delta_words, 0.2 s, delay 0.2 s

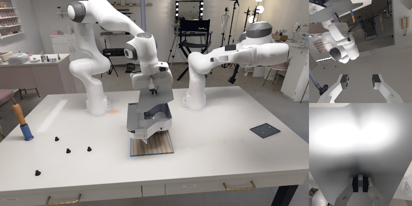R -7 403 883, 14 99 4, -99 14 1, 8. L 249 214 782, -100 9 4, -6 -28 -96, 44. Camera 695, -1 47 88, 100 2 0

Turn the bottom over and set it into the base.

R left 15 down 74 away 10 tipnear 1 ccw 6 tipleft 8 close 8 L right 0
